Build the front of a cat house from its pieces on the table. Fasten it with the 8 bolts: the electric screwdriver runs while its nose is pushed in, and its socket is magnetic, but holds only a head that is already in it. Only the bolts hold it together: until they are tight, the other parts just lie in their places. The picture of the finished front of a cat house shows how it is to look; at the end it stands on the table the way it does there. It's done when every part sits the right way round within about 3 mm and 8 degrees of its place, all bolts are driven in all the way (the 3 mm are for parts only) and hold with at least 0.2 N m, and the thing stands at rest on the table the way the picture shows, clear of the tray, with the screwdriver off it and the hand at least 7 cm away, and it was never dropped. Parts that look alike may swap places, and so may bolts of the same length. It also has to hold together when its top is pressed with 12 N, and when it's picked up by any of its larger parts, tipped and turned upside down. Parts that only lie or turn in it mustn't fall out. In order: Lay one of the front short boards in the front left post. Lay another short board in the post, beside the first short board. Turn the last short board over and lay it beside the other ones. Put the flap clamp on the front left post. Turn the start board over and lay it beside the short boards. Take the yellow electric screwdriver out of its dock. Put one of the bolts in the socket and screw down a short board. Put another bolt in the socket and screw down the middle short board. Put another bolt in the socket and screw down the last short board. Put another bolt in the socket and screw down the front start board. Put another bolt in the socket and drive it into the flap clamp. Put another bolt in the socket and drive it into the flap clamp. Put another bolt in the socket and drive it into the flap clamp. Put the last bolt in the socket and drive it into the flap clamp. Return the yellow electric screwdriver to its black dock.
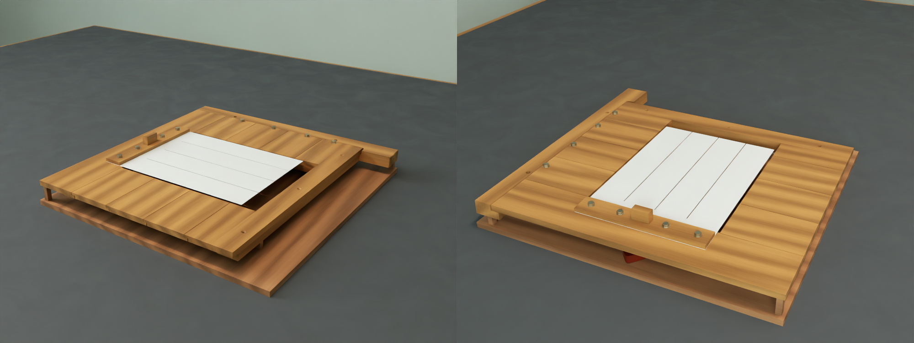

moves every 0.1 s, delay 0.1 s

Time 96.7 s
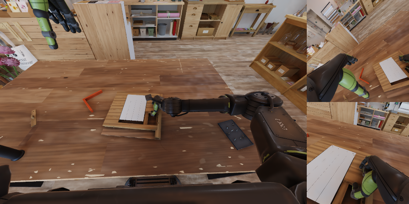C551 R498625343457590503508500600032t516514608i516578609m506544567r490541560l479540554e592571305 L442523328500600500504500400096t515512623i521394624m504394625r487393622l472396602e390525283 E498550

R501497499i500502501
R500491500
R500482499m500500501
R500477498i500499499m500500504r500500503l500499503
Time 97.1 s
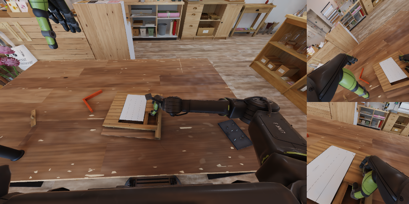C551 R498623343457590503508500600033t516514608i515581610m506544567r490541560l479540554e592575303 L442523328500600500504500400096t515512623i521394624m504394625r487393622l472396602e390525283 E498550

R500479499i500498499m500500505r500499504l500499504
R500485499m500500505r500499505
Rl500500502
Rm500500502
